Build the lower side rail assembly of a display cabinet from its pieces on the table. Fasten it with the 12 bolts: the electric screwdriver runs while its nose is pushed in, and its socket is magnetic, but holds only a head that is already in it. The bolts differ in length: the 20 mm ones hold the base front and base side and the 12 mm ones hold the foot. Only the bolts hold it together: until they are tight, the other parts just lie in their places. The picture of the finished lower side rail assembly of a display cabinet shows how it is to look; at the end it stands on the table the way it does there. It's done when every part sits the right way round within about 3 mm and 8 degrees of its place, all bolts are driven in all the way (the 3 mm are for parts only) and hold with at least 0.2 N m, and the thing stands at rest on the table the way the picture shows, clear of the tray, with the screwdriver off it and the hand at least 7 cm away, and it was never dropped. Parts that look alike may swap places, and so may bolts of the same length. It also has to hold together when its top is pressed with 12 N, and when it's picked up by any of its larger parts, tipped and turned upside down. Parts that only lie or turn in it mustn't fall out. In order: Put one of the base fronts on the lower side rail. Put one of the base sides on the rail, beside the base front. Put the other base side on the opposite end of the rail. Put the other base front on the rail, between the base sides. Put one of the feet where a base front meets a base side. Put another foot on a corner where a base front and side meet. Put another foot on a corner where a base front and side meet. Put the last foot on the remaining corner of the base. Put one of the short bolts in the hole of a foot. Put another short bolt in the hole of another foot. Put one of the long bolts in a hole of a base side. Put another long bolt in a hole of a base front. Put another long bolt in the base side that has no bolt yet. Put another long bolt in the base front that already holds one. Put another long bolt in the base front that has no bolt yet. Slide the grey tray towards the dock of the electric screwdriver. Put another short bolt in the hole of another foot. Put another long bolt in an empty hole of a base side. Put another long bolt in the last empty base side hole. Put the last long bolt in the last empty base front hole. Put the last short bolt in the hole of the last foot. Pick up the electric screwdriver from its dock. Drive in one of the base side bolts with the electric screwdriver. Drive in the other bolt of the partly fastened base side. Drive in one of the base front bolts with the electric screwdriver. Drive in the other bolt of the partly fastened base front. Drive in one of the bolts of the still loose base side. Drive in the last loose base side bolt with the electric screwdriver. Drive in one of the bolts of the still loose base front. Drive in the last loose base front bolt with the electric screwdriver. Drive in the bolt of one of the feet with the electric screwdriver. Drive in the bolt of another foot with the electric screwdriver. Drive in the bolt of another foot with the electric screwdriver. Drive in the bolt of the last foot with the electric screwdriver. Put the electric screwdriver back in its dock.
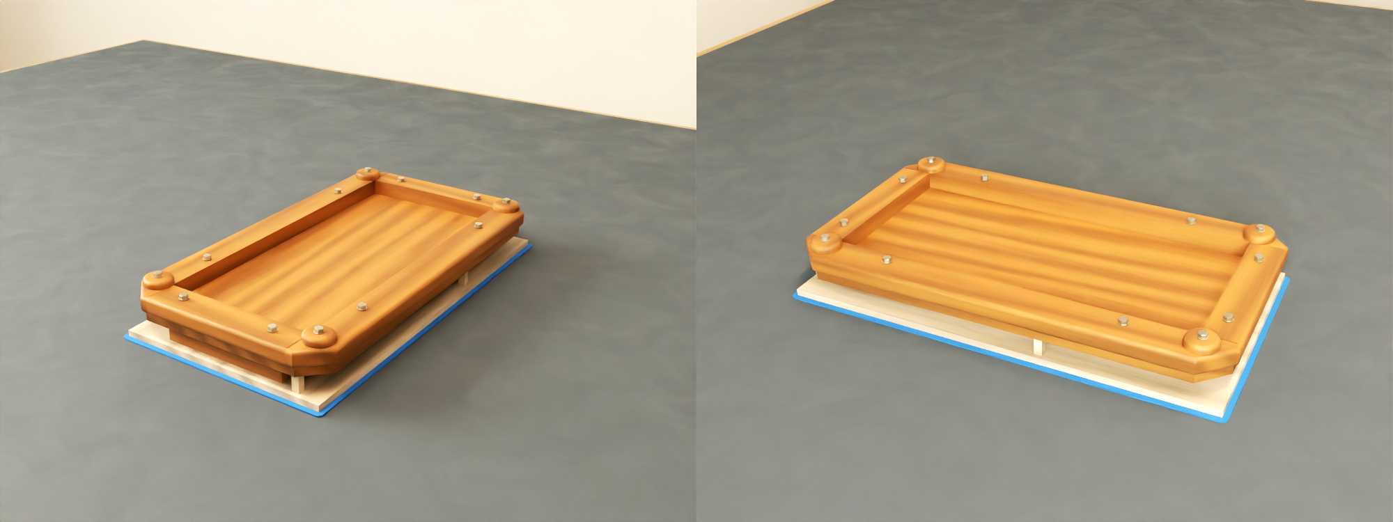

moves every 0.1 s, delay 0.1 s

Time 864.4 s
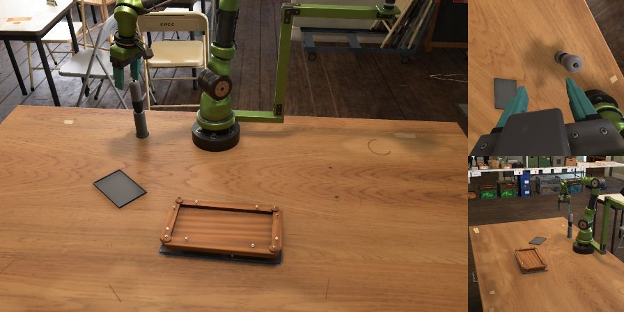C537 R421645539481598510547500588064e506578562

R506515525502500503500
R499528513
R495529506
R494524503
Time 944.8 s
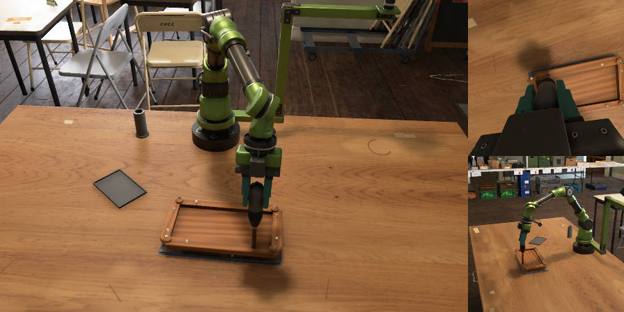C537 R514658414497597475401501514035e492589501

hold
hold
hold
hold
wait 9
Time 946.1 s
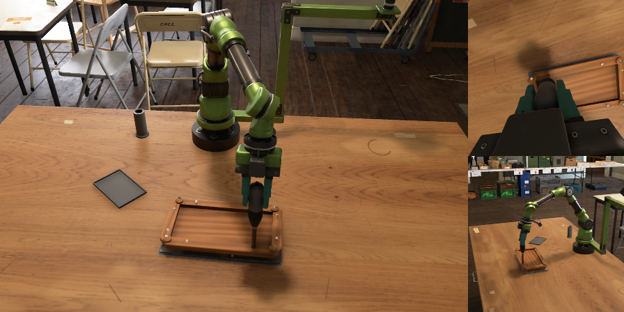C537 R514658414497597475401501514035e492589501

hold
hold
hold
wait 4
R500502501
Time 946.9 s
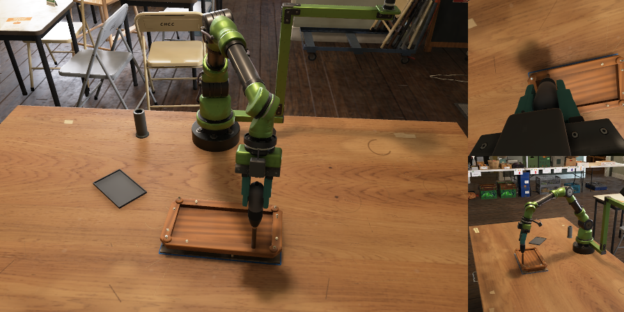C537 R514658414497597475401501514035e492589501

R500499500
R500497500
R500495500
R501489500
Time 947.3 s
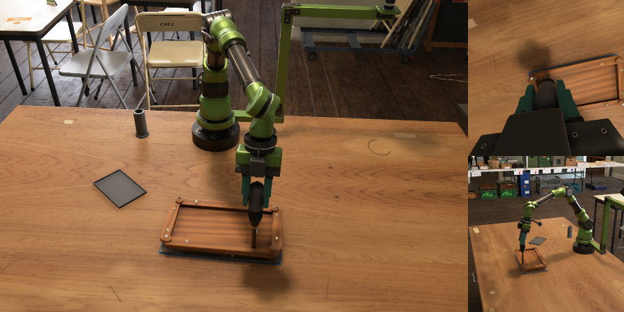C537 R514658414497597475401500514035e492589501

R502484501
R509485502500498500500
R520487505500495500500e502499502
R528489508500494500500
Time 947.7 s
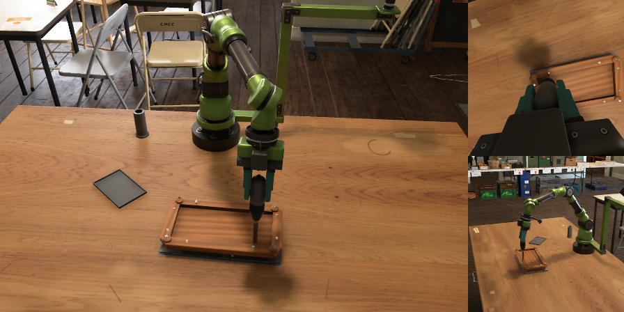C537 R516653414497597476401500513035e493589501

R528492509500494500500
R523495507500495500500
R515497504499496500500
R508499502
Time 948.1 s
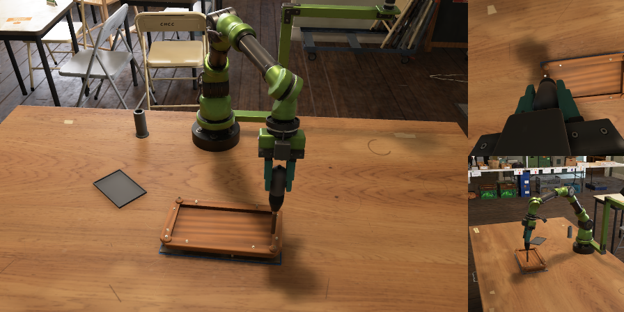C537 R527649418499597476400500504035e496588502

R504501501
hold
hold
hold
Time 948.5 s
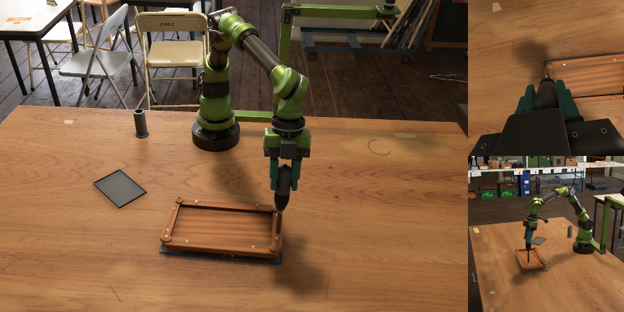C537 R530650419499597476400500503035e496588502

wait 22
R500500501
R500503502
R500506502
R500507501
R500507501
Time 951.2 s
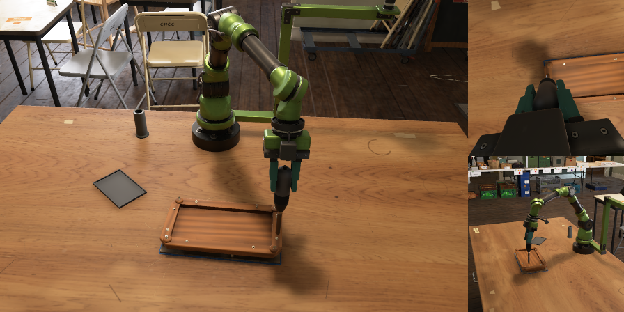C537 R530652419500597476400500503035e496588503

R499506500
R500505500
R500503500
R500501500
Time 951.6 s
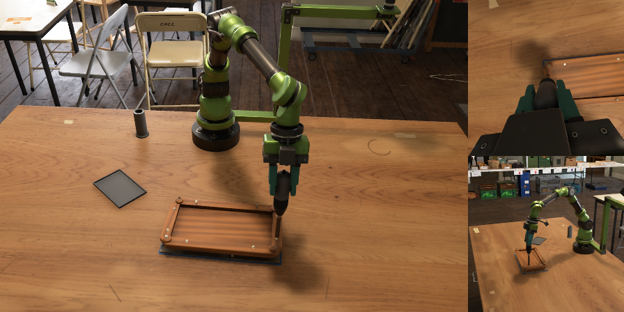C537 R530655419499597476400500503035e496588502

hold
hold
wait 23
R500500500
R500501500
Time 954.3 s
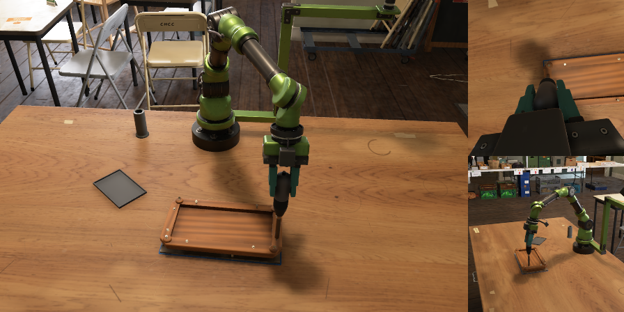C537 R529655419499597476400500503035e496588502

R501501501
R501500501
R500500501
hold
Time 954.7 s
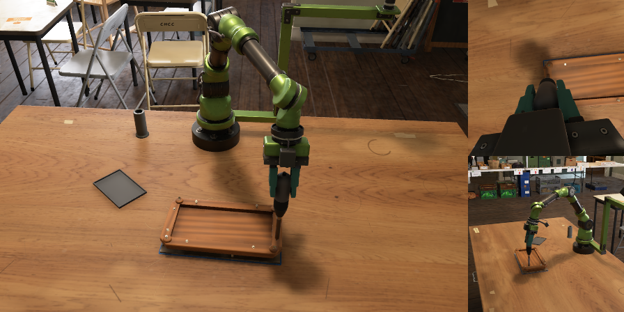C537 R530656420499597475400500502035e496588502

R500500501501500499500
R500500501
R500501502500500500500
R500502502
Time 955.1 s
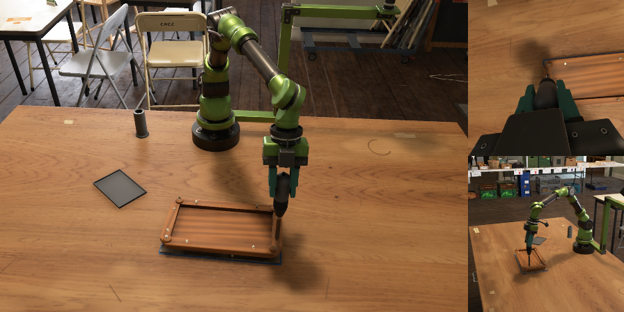C537 R529656420500597476400500502035e496588502

R500503501
R500505501
R500506501
hold
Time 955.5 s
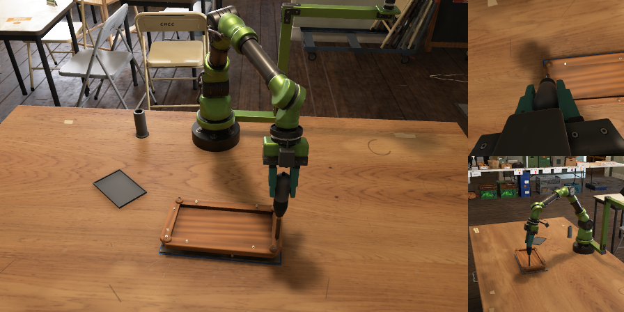C537 R529656420500597475400500502035e496588503

hold
R500504501
hold
hold
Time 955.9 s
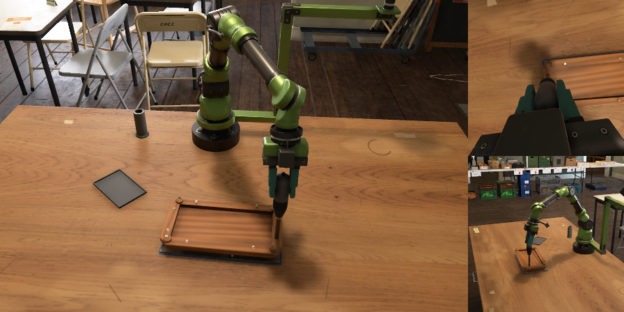C537 R529657420499597475400500502035e496588503

hold
hold
hold
R501505501
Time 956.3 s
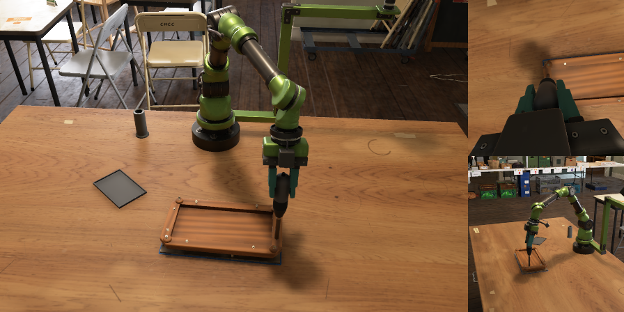C537 R529657420499597475400500502035e496588503

hold
hold
hold
R500504501
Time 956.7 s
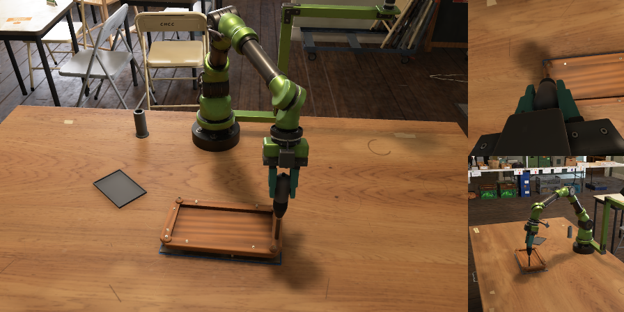C537 R529657420499597475400500502035e496588503

R500505501
hold
hold
hold
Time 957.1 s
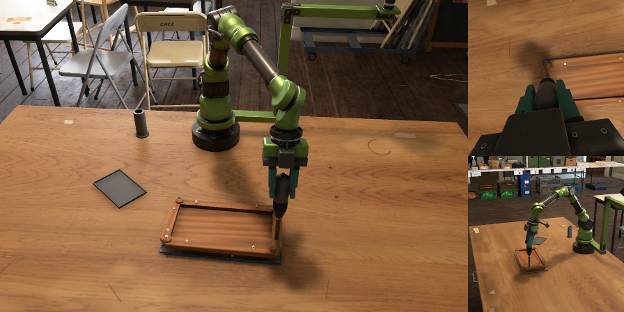C537 R529657420499597475400500502035e496588503

hold
hold
hold
hold
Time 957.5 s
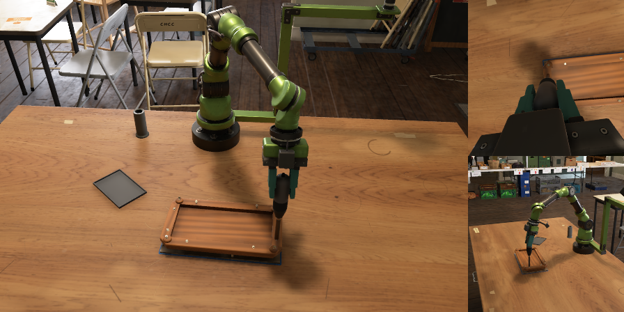C537 R529657420499597475400500502035e496588503

R501505501
hold
hold
hold
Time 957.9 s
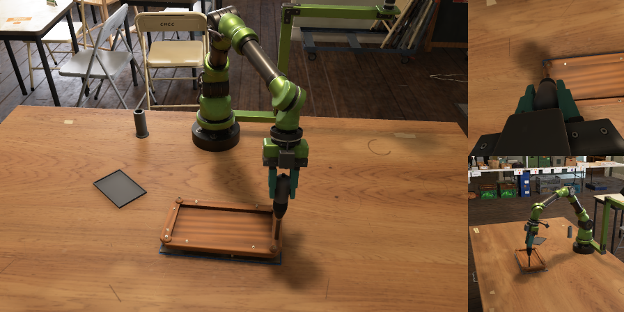C537 R529657420499597475400500502035e496588503

hold
hold
R500505501
hold
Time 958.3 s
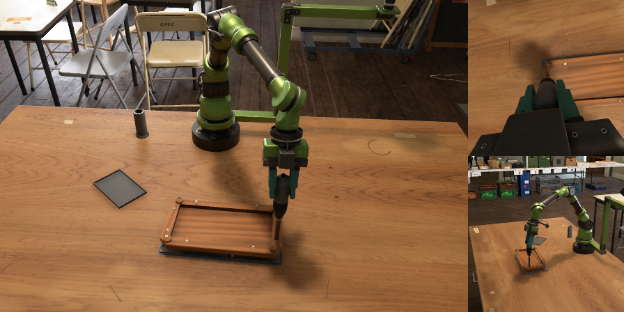C537 R529658420499597475400500502035e496588503

hold
hold
hold
hold
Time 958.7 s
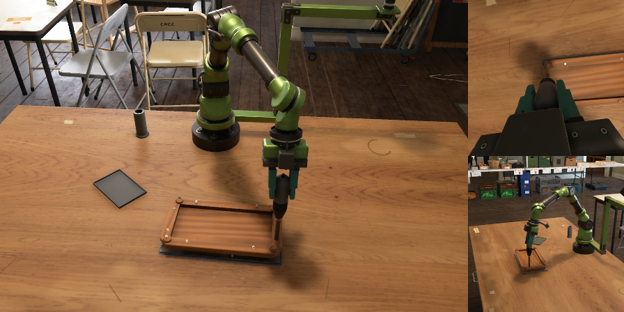C537 R529658420499597475400500502035e496588503

R501505501
hold
hold
hold
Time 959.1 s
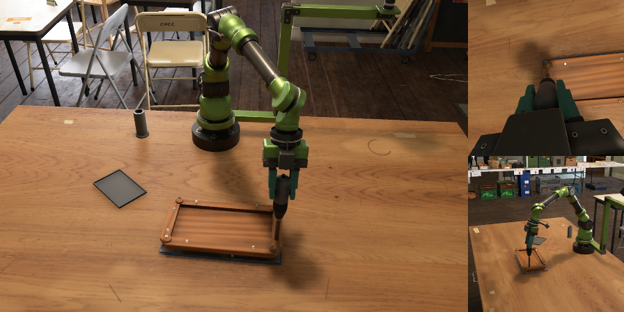C537 R529658420499597475400500502035e496588503

hold
hold
R500505501
hold
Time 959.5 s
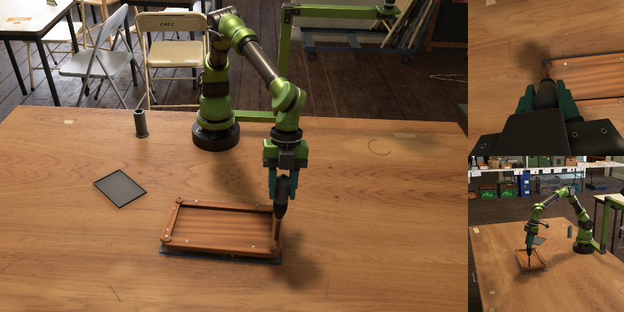C537 R529658420499597475400500502035e496588503

hold
hold
hold
R501505501
